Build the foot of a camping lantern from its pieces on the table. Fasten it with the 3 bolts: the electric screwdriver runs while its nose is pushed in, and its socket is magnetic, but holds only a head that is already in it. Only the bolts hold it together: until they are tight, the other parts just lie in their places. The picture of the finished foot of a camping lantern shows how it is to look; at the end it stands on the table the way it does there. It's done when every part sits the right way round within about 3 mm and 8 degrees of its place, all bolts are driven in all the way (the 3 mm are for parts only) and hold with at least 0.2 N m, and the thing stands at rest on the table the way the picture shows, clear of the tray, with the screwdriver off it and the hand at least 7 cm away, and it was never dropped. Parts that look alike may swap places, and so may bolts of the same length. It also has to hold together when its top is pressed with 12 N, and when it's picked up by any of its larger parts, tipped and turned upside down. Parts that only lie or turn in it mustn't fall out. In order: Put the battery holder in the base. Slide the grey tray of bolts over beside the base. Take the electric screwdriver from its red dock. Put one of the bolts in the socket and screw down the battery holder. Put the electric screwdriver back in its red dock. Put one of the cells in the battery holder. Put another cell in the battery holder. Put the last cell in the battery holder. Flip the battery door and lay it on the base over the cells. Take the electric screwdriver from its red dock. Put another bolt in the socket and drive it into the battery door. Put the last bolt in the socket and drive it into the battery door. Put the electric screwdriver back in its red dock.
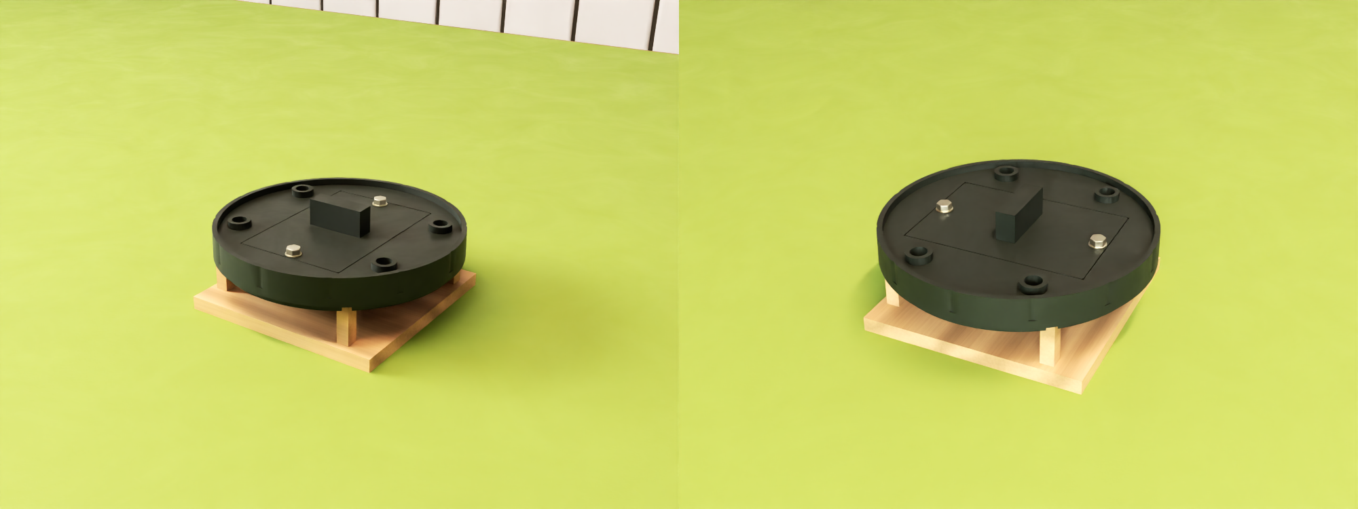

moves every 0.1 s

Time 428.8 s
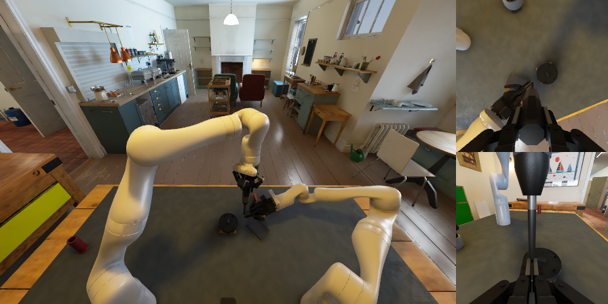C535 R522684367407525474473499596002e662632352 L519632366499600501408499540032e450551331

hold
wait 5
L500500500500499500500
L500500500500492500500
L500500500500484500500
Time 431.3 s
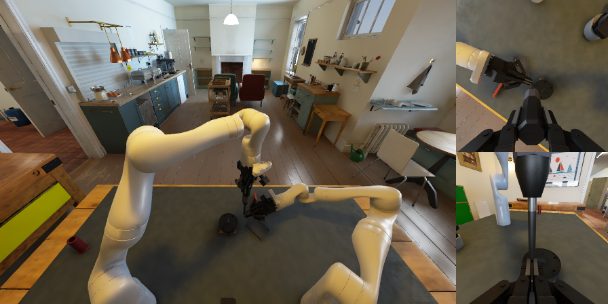C535 R522683367407525474473499596001e662632352 L520632366498600500426498432032e454549325

hold
hold
hold
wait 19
R500500500500500500514
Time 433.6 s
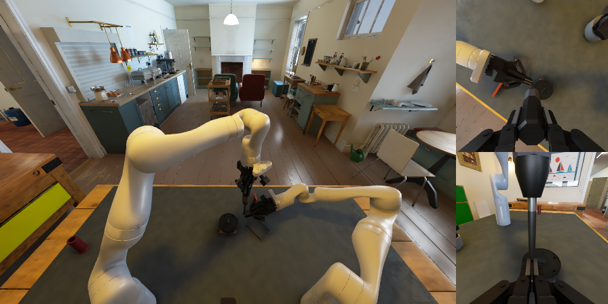C535 R522684367407525474473499596001e662632352 L520632366498600500427498432032e454549325

R500500500500500500505
hold
hold
hold
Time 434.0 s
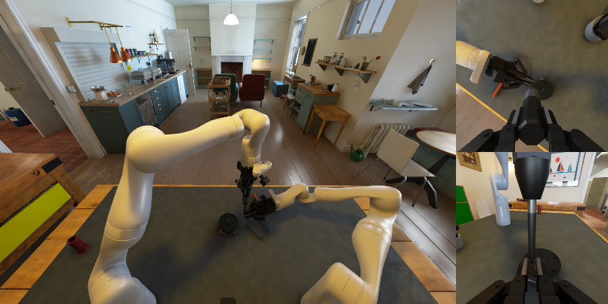C535 R522683367407525474473499596011e662632352 L520633367498600500427499432032e453549325

hold
R502500501
R507500502
R510501505500499499489
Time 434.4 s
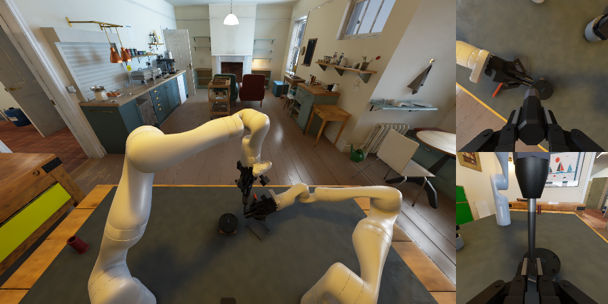C535 R523683367407525474473499596011e662632351 L520632366499600500427499432032e453549325

R506503510501497496500
R497506515503494493500 L498500501
R489508518504492492500 L492506501
R484509519504491491500 L484512502
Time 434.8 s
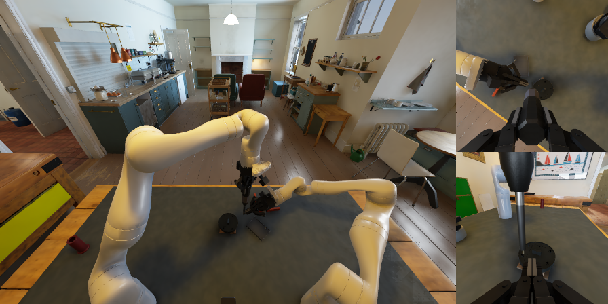C535 R524685372410532470468498595000e656625358 L520633367499600500427499432032e452549325

R481509519503491490500 L477517502
R481508519504491490500 L475519502
R483509519504491491500 L479521502
R485507517503492492500 L486520501
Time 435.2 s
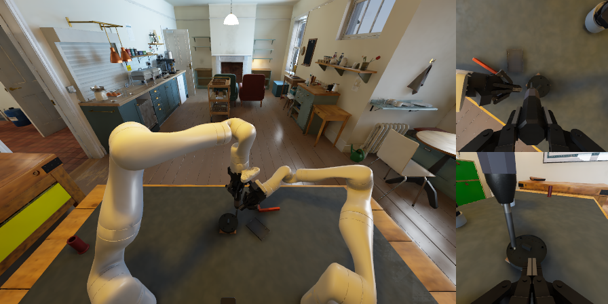C535 R516690381421547460454499589000e638618371 L510642368499600500427499432032e446546323

R488505512502494494500 L493516500
R492503508502496496500 L498511500
L500504501
R499501501
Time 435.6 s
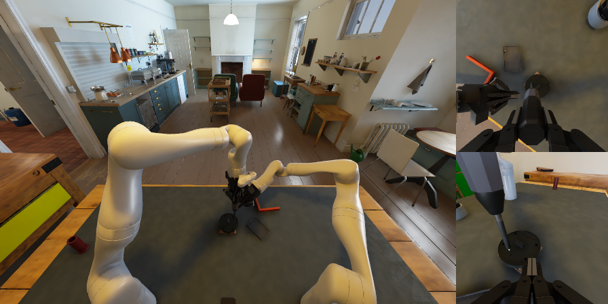C535 R512691385427553456448500586000e628615375 L508648368499600500427499432032e446546324

hold
R500500500
hold
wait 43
R497502498 L500500500
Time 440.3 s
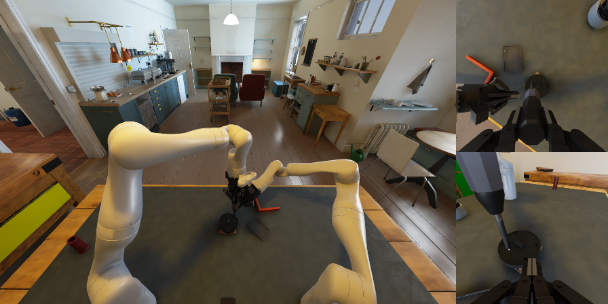C535 R512691385427553456448500586000e628615375 L508648368499600500427499432032e446546324

R492505495 L500503500
R486508492 L500506500
R483510491 L500507500
R482511491 L500505500
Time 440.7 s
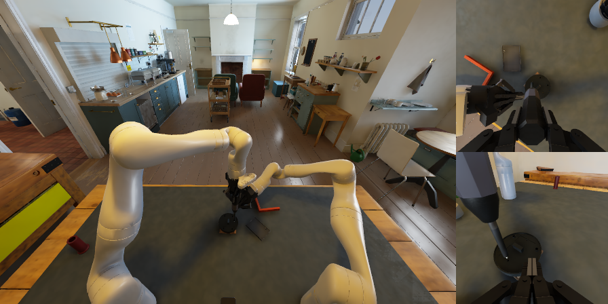C535 R507694383427553456448500586000e626617377 L508650368499600500427499432032e446546324

R483511490 L499504500
R486510491 L499503500
R491509495 L500502500
R495507497 L500501500
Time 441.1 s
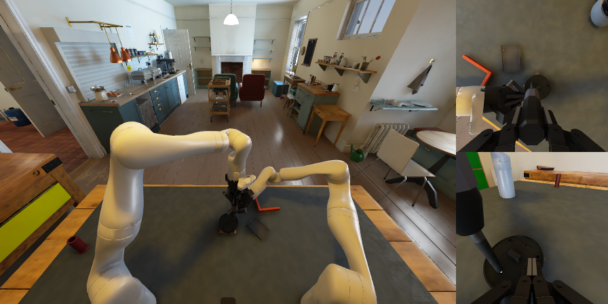C535 R501699379427553456448500586000e622619379 L508652368499600500427499432032e446547325

R498506499
R500505499 L500500500
R500505499 L500500500
L500501500
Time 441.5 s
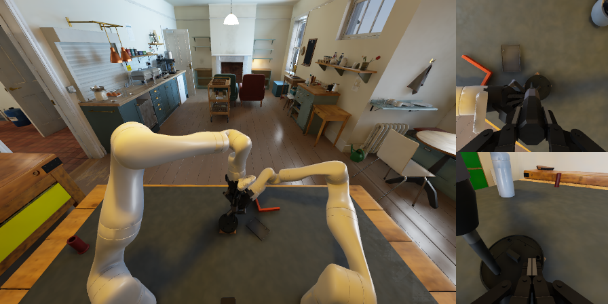C535 R501700379427552456448499586000e622621380 L508652368499600500427499432032e447547325

R500506499 L500501500
L500502500
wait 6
L500499500
L500497500
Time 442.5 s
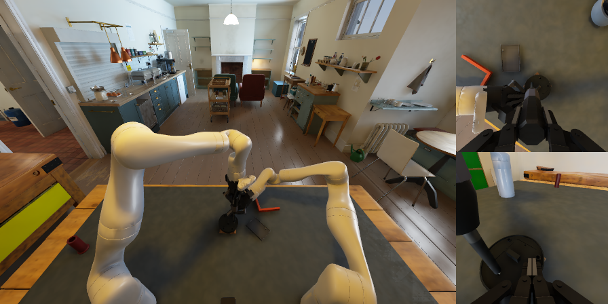C535 R501700379427552456448499586000e622621380 L508653368498600499427499432032e447547325

L501497500
hold
hold
hold
L500500500
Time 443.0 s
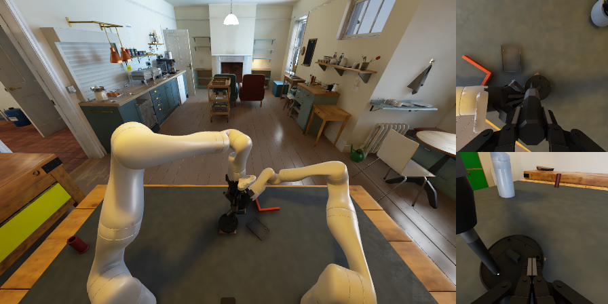C535 R501700379427552456448499586000e622621380 L508652368499600500427499432032e447547325

hold
L500500500
L500500500
L500501500
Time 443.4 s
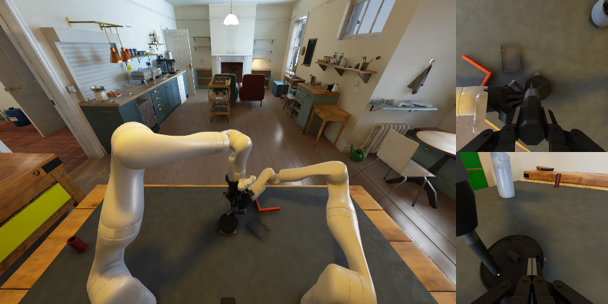C535 R501700379427552456448499586000e622621380 L508653368499600500427499432032e447547325

L500501500
L500501500
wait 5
L500499500
L500500500
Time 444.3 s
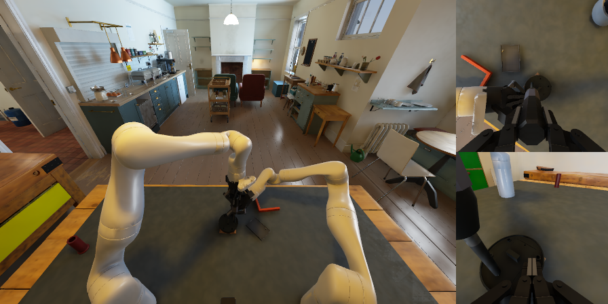C535 R501700379427552456448499586000e622621380 L508653368499600500427499432032e447547325

L500502500
L500503500
L500504500
L499505500
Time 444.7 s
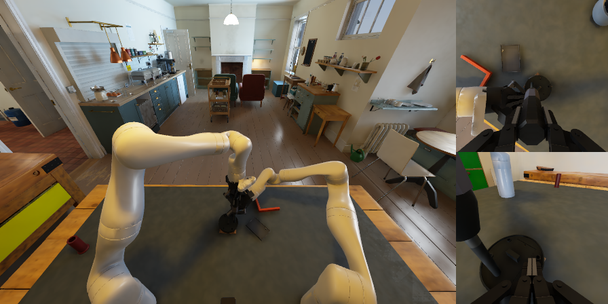C535 R501700379427552456448499586000e622621380 L508654368499600500427499432032e447547325

L499505500
L499505500
hold
hold
